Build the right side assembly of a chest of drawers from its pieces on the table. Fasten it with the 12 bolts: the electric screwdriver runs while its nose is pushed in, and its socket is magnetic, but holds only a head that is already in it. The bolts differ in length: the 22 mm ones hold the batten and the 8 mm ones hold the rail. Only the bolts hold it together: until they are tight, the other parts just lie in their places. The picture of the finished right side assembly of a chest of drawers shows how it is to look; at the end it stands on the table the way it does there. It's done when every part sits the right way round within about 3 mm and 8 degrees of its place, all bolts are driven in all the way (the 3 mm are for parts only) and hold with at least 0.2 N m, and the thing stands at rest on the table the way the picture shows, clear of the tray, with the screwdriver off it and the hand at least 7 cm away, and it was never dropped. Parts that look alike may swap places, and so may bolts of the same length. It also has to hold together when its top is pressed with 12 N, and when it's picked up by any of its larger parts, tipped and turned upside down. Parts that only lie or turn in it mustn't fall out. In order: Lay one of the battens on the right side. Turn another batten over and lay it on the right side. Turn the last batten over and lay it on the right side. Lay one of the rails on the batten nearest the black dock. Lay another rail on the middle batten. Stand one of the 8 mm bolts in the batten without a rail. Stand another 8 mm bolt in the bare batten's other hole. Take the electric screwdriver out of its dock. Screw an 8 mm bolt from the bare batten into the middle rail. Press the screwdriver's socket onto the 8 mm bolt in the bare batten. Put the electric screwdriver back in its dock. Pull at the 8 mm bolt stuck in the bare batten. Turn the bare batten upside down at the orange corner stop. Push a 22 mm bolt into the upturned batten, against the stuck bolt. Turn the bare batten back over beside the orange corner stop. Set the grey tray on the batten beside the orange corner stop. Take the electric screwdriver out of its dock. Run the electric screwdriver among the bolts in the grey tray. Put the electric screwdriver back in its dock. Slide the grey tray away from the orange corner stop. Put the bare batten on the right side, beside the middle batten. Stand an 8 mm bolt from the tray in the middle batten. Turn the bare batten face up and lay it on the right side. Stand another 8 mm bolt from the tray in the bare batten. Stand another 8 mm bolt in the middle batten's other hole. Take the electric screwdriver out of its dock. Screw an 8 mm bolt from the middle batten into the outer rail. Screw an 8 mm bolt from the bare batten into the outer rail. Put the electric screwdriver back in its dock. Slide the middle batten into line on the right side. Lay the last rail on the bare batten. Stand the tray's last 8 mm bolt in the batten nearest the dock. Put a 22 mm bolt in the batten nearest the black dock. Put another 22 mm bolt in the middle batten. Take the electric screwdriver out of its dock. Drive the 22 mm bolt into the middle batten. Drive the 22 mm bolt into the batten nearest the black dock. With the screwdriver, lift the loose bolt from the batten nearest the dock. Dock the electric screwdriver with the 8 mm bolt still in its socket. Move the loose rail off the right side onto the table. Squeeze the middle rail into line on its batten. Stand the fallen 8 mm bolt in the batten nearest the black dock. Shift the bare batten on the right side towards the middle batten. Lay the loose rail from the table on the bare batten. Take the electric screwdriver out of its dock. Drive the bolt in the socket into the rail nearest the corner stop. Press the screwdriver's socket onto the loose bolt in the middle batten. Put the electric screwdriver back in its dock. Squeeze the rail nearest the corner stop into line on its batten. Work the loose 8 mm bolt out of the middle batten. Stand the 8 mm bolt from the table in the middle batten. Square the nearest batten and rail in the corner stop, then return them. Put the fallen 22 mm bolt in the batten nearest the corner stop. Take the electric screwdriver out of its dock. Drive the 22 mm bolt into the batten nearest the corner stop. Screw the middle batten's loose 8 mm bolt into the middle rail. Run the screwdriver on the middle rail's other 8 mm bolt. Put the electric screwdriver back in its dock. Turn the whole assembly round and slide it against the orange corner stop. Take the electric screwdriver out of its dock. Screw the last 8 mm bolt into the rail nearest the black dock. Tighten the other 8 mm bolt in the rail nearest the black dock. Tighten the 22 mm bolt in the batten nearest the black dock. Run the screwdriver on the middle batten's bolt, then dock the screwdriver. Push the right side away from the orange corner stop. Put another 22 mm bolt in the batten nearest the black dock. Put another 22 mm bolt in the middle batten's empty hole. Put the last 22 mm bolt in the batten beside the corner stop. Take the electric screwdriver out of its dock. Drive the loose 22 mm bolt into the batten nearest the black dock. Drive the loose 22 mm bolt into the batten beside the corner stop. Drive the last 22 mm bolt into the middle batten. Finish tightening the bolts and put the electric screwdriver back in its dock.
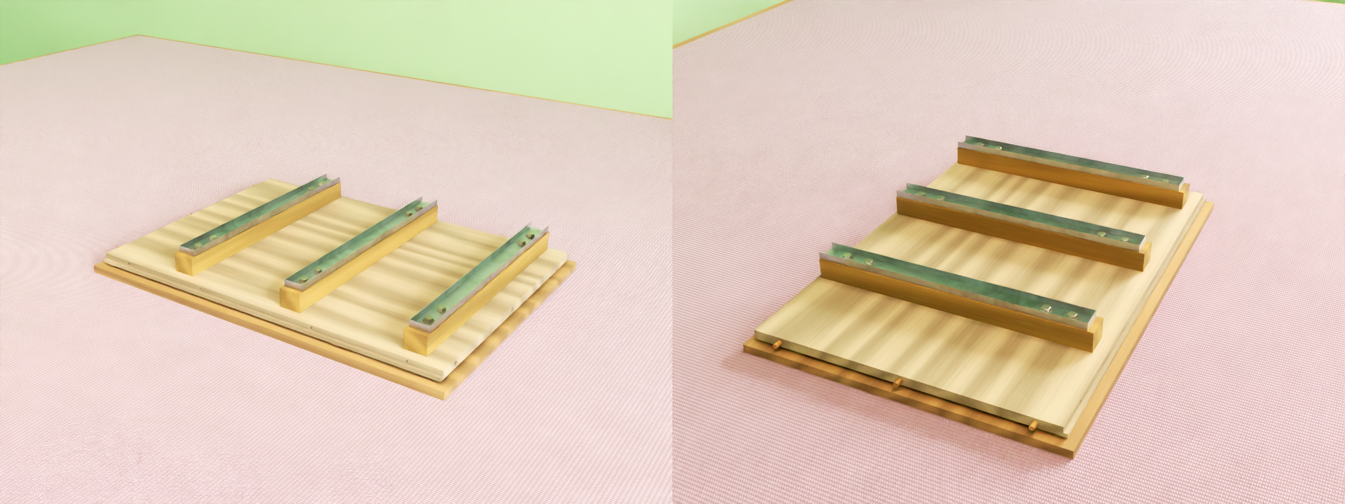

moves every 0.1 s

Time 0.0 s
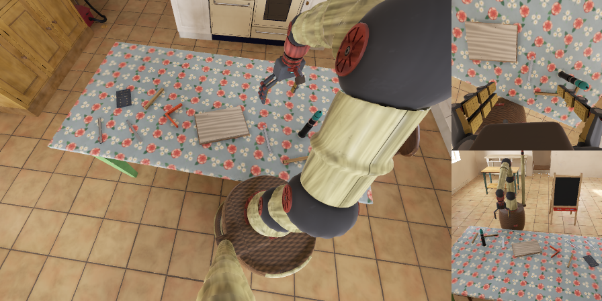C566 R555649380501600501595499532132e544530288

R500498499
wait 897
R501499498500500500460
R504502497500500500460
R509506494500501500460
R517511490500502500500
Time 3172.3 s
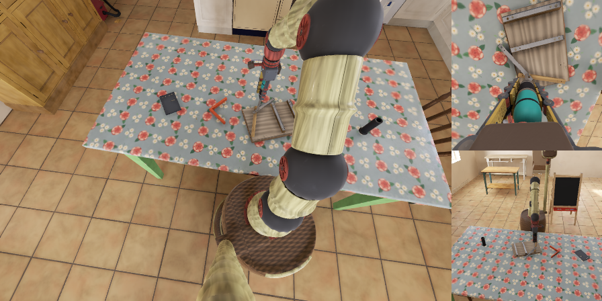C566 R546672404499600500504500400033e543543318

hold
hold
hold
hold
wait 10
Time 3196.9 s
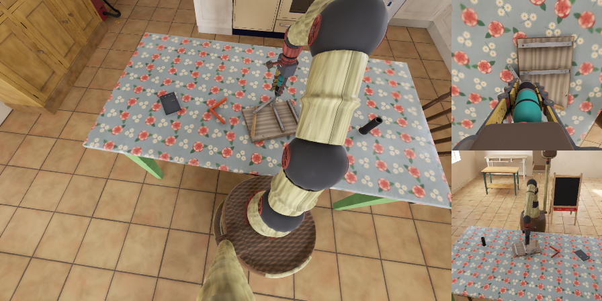C566 R567674412503600500523500403033e551548325

hold
hold
hold
hold
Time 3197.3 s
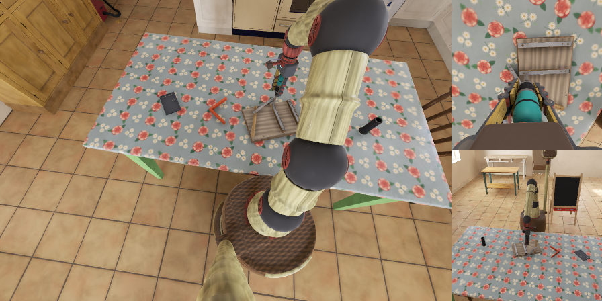C566 R567674412503600500523500403033e551548325

hold
hold
hold
hold
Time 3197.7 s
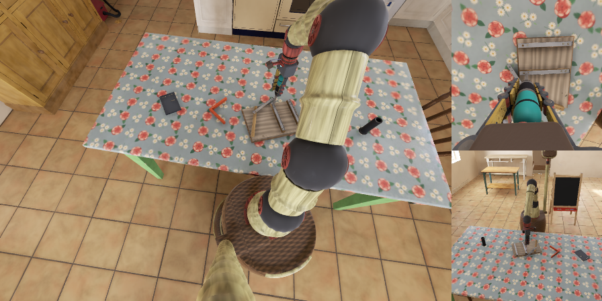C566 R567674412503600500523500403033e551548325

hold
hold
hold
hold
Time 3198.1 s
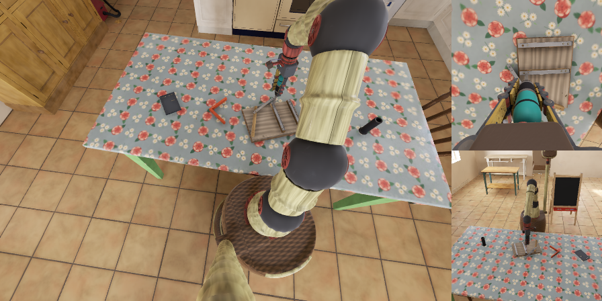C566 R567674412503600500523500403033e551548325

hold
hold
hold
hold
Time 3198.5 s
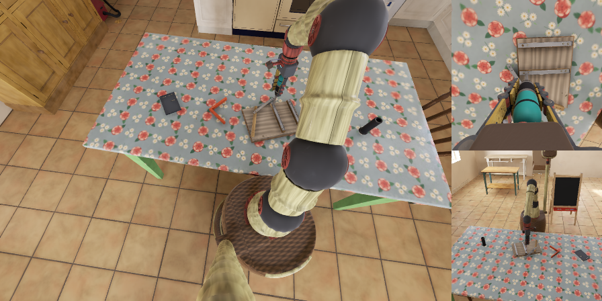C566 R567674412503600500523500403033e551548325

hold
hold
hold
hold
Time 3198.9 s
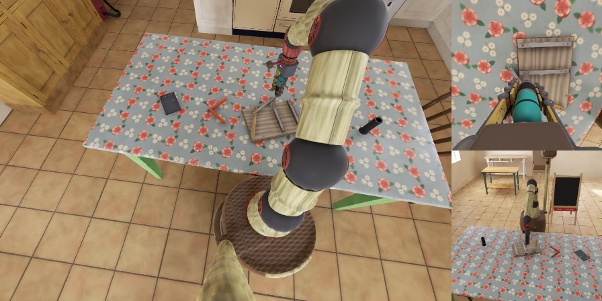C566 R567674412503600500523500403033e551548325

hold
hold
hold
hold
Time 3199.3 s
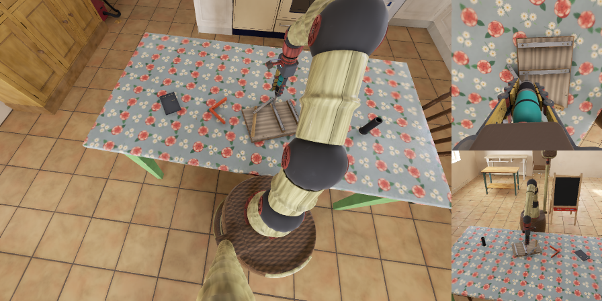C566 R567674412503600500523500403033e551548325

hold
hold
hold
hold
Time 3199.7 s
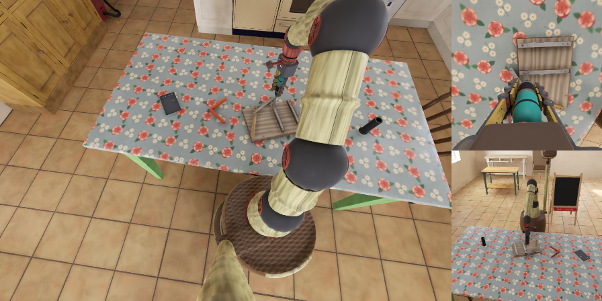C566 R567674412503600500523500403033e551548325

hold
hold
hold
hold
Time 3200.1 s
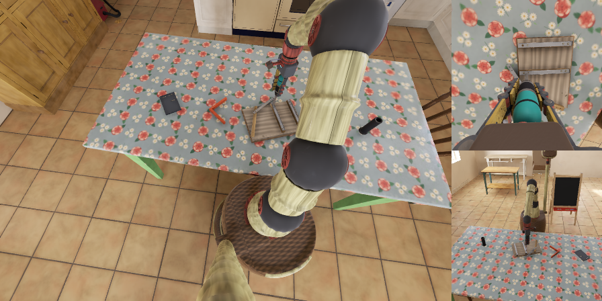C566 R567674412503600500523500403033e551548325

hold
hold
hold
hold
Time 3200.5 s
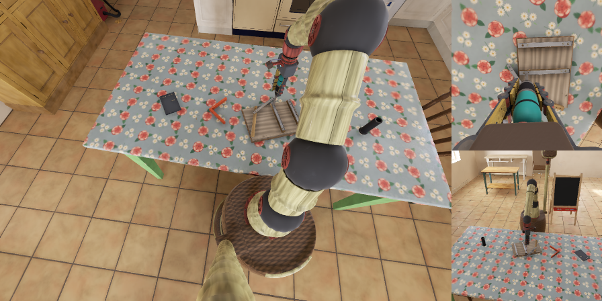C566 R567674412503600500523500403033e551548325

hold
hold
hold
hold
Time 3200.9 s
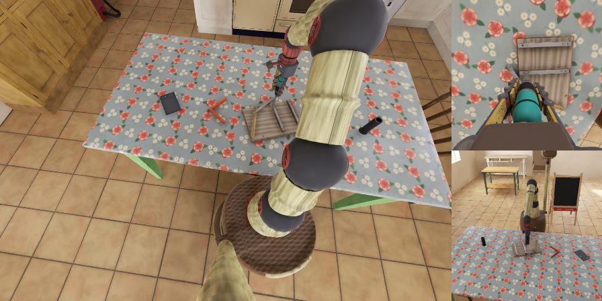C566 R567674412503600500523500403033e551548325

hold
hold
hold
hold
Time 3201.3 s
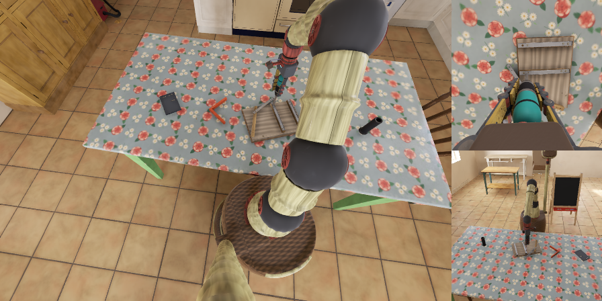C566 R567674412503600500523500403033e551548325

hold
hold
hold
hold
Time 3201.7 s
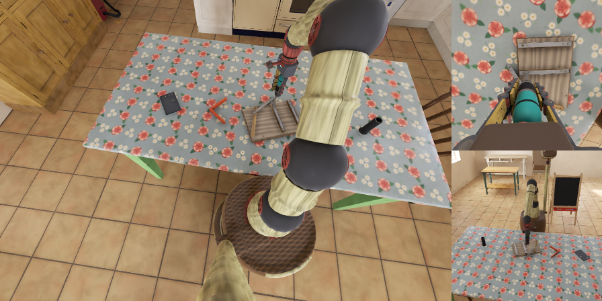C566 R567674412503600500523500403033e551548325

hold
hold
hold
hold
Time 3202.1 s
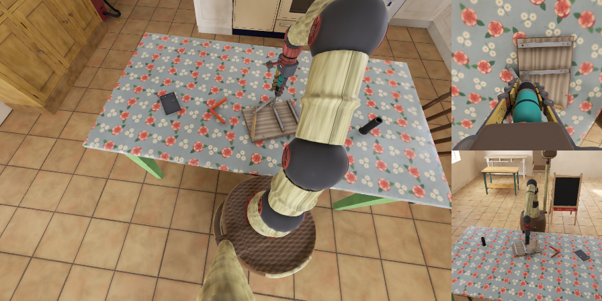C566 R567674412503600500523500403033e551548325

hold
hold
hold
hold
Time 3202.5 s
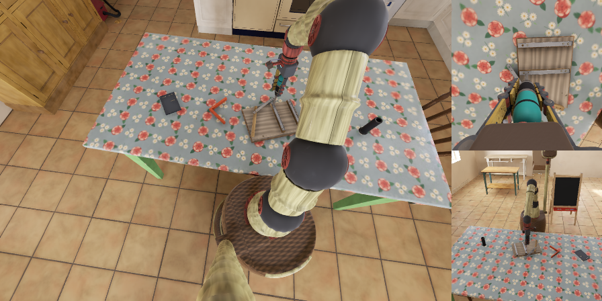C566 R567674412503600500523500403033e551548325

hold
hold
hold
hold
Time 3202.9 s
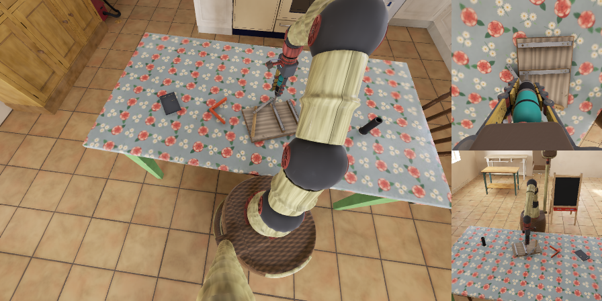C566 R567674412503600500523500403033e551548325

hold
hold
hold
hold
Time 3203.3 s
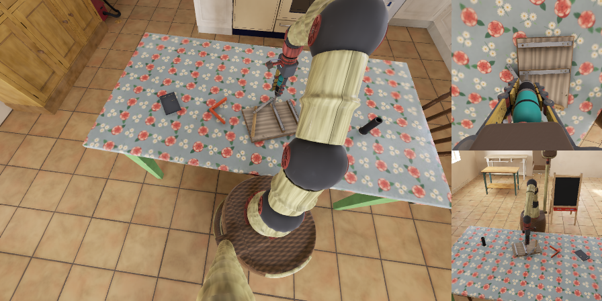C566 R567674412503600500523500403033e551548325

hold
hold
hold
hold
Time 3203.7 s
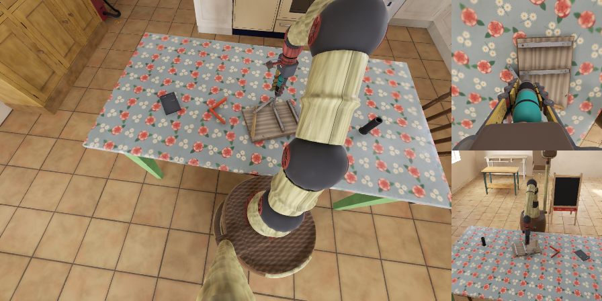C566 R567674412503600500523500403033e551548325

hold
hold
hold
hold
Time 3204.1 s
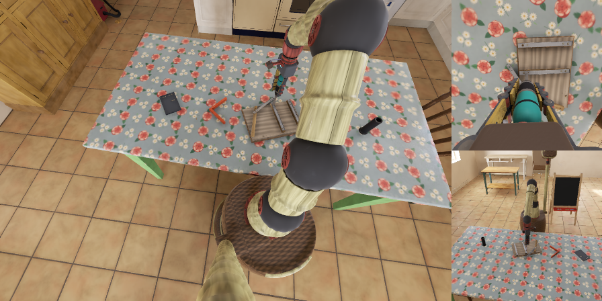C566 R567674412503600500523500403033e551548325

hold
hold
hold
hold
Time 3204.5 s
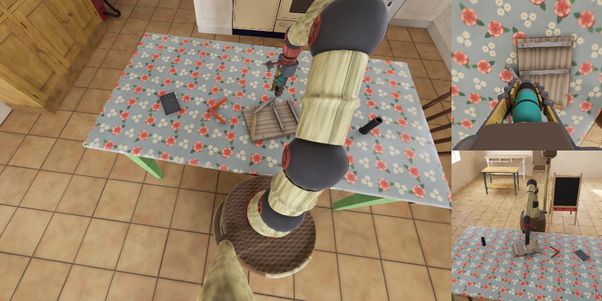C566 R567674412503600500523500403033e551548325

hold
hold
hold
hold
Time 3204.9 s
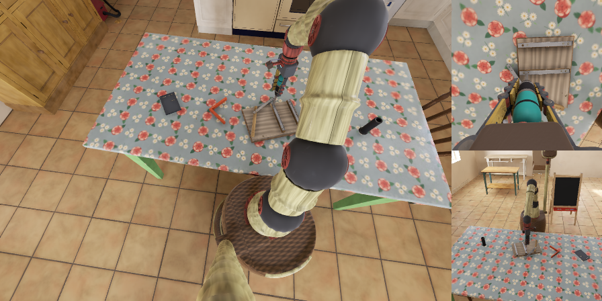C566 R567674412503600500523500403033e551548325

hold
hold
hold
hold
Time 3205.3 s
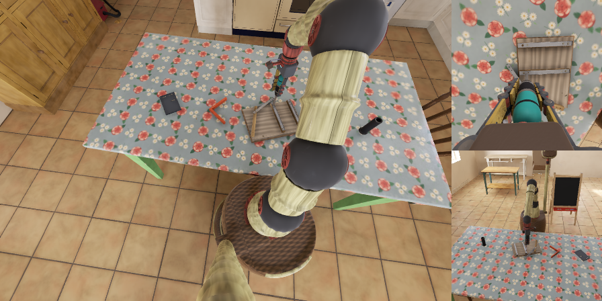C566 R567674412503600500523500403033e551548325

hold
hold
hold
hold
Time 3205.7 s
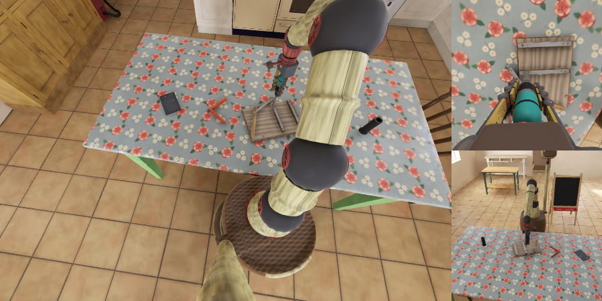C566 R567674412503600500523500403033e551548325

hold
hold
hold
hold
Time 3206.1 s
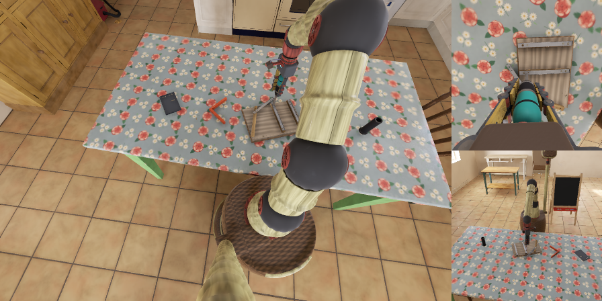C566 R567675412503600500523500403033e551548325

hold
hold
hold
hold
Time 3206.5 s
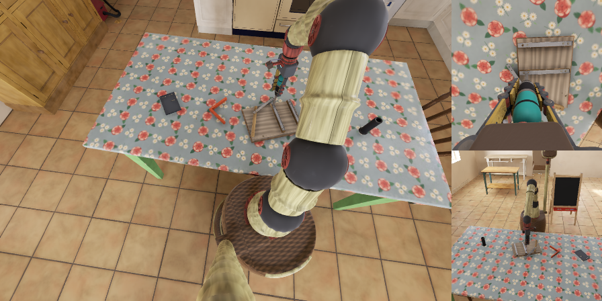C566 R567674412503600500523500403033e551548325

hold
hold
hold
R499504497
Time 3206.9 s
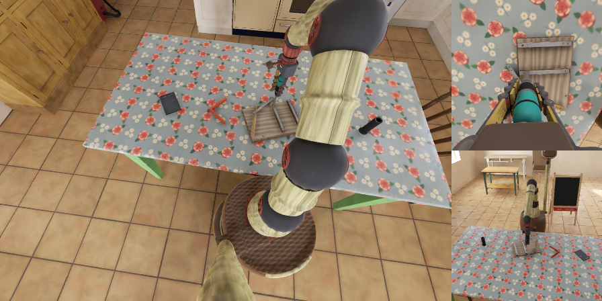C566 R567675412503600500523499403033e551548325

R500503498
R501502498
R502501497
R502498497
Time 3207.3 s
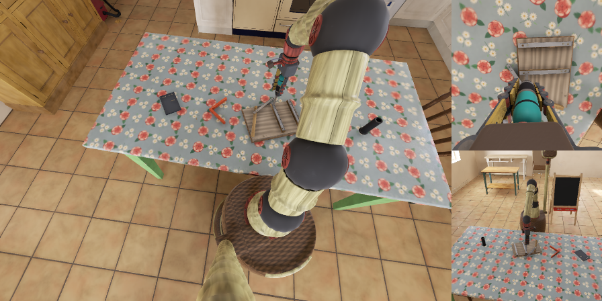C566 R567674411502600500523499403033e552548325

R503496497
R503494498
R502492499
R500490499
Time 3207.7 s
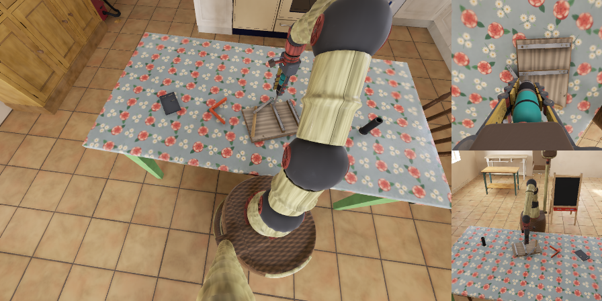C566 R568672411502600499523499403033e552548324

R499491498
R499493498
hold
R500497499
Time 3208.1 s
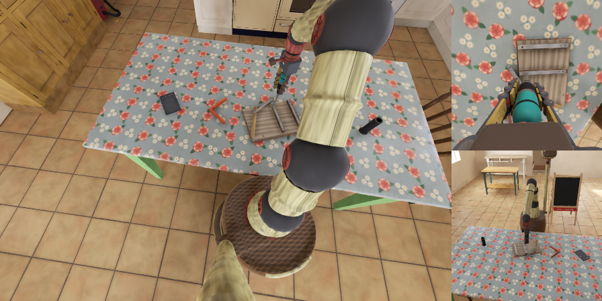C566 R568671411502600499523499403033e552547323

hold
hold
hold
hold
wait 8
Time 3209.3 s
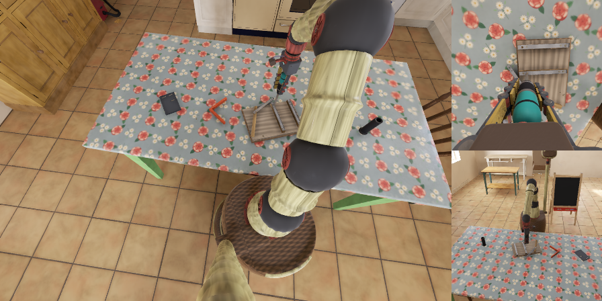C566 R569671411502600499523499403033e552547323

hold
hold
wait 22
R500497498500499500500
R500497499500497500500
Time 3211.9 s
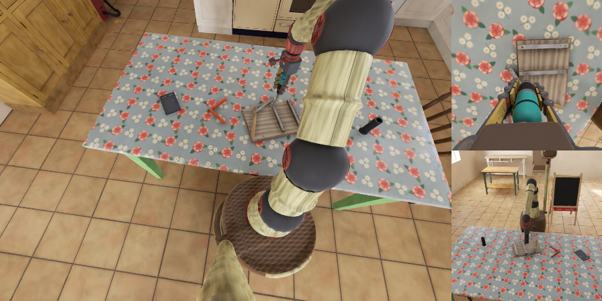C566 R569671411502600499523499403033e552547323

R499497499500494500500
R499497500500488500500
R499497501501483500500
R500497501501478500500
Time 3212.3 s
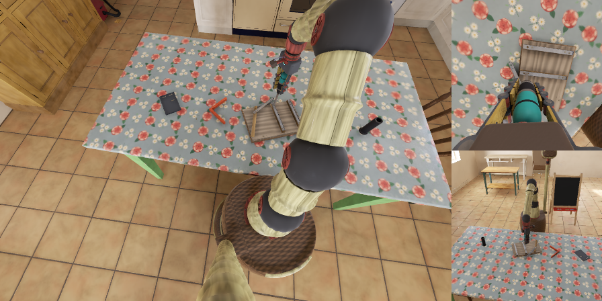C566 R569671412502600500543499409033e552547323

R501497501500474500500
R501497502500473500500
R500497502500473500500
R500497501500472500500
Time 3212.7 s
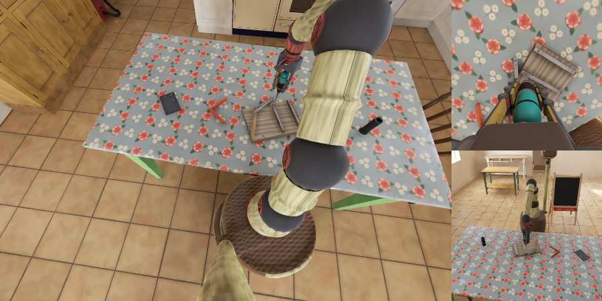C566 R569671413502600500575499434033e552547324

R500496501500472500500
R501496502500472501500
R501497503500472501500
R501498503500473500500
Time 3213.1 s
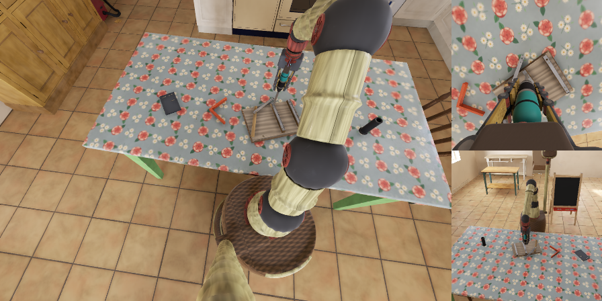C566 R570671415501600501595499470033e552548325

R500498502500473500500
R499497502500473500500
R500497502500474500500
R500498502500478500500
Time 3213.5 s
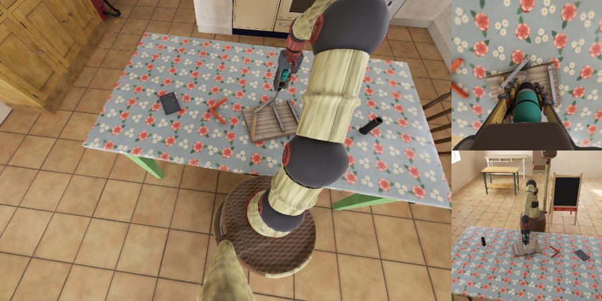C566 R570671416501600500600499508033e553549326

R500499501501484500500
R500499500501490500500
R500499499500494500500
hold
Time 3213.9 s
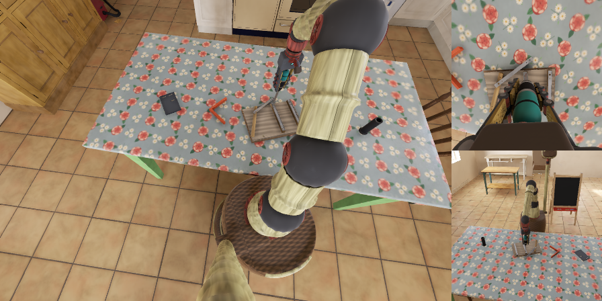C566 R570672417501600501598499522033e553549327

R500499499500499500500
hold
hold
R499497498
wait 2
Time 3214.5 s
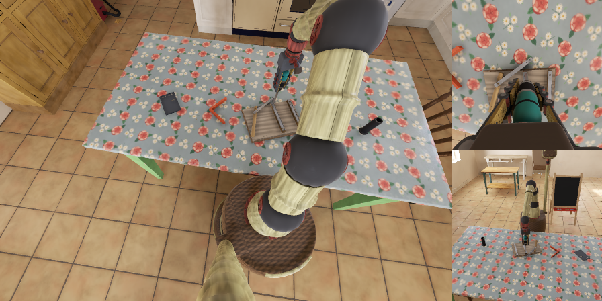C566 R570672417501600501597499523033e553550327

hold
hold
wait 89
R499497499
R498498499
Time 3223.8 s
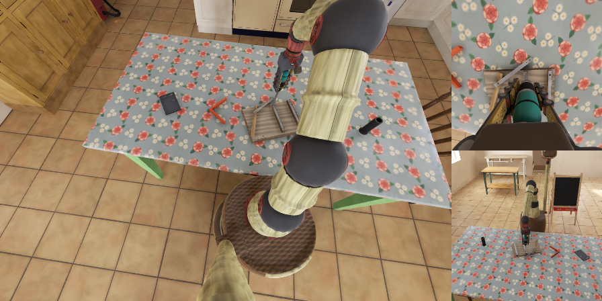C566 R570672417501600501597499523033e553550327

R498499499
R499500498
R499500498
hold
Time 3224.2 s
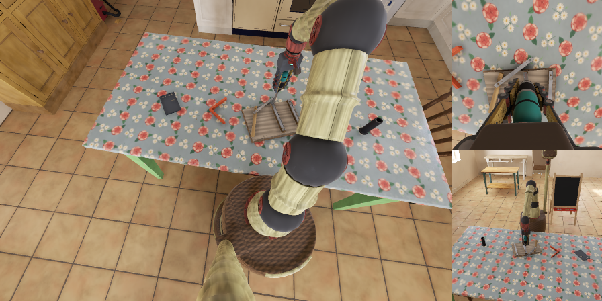C566 R569673417501600501597499523033e553550327

R499498499
R500499499
hold
R499497499
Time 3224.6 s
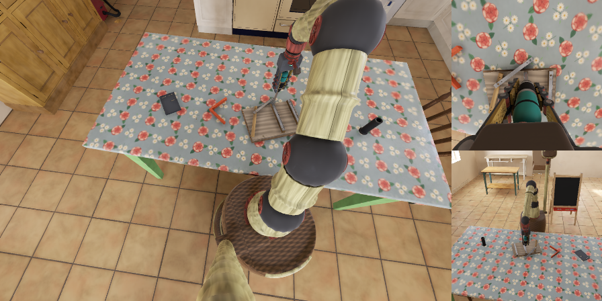C566 R569673417501600501597499523033e553550327

hold
hold
R500497498
hold
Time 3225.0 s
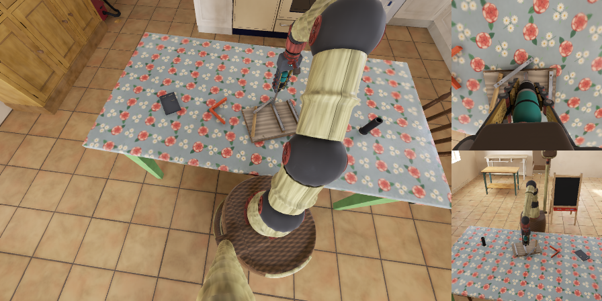C566 R569673417501600501597499523033e553550327

hold
hold
hold
hold
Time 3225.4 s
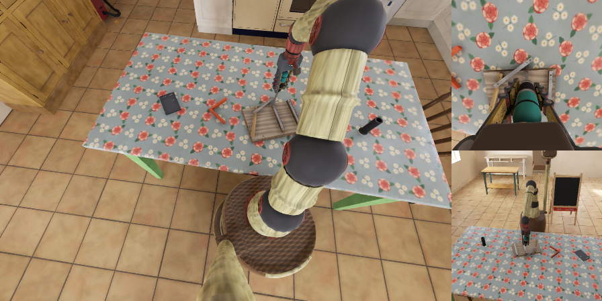C566 R569673417501600501597499523033e553550327

hold
hold
hold
hold
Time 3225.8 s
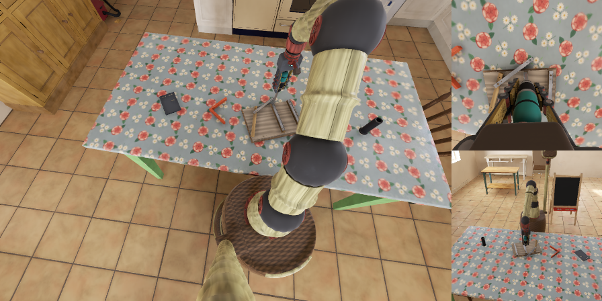C566 R569673417501600501597499523033e553550327

hold
hold
hold
hold
